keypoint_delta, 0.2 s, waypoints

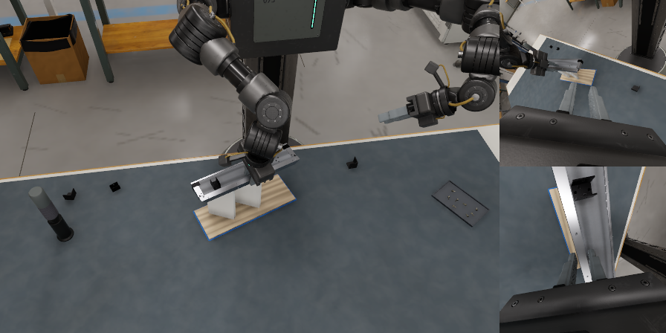R 8 904 679, -12 97 22, -47 -26 85, 22. L 346 737 737, -76 61 22, 64 61 47, 24. Base. Camera 1099, 0 78 62, 100 -1 0

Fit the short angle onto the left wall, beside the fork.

R499499501505502494498499506 L500500500 B500500500
